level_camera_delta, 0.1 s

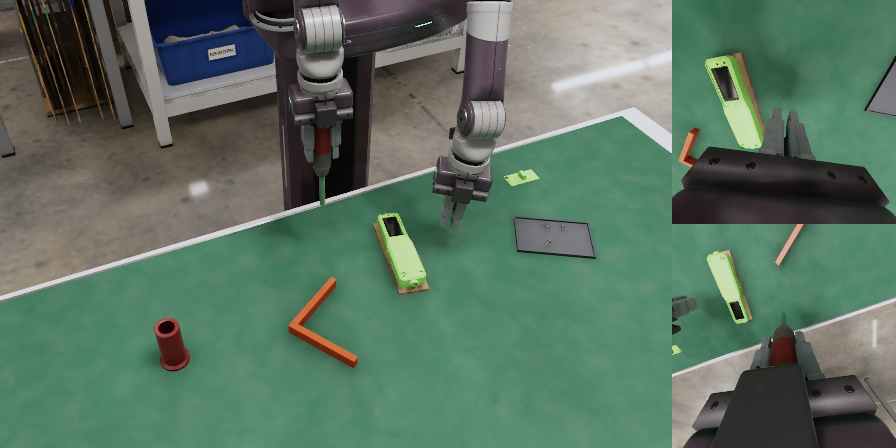R -18 688 892, 1 100 1, -97 1 -24, 32. L 218 842 887, -10 99 -1, 99 10 -13, 9. Base. Camera 1682, 1 69 72, 100 -1 0

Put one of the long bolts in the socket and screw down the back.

R500499500500500500490 L540504497495517503501 B500500500
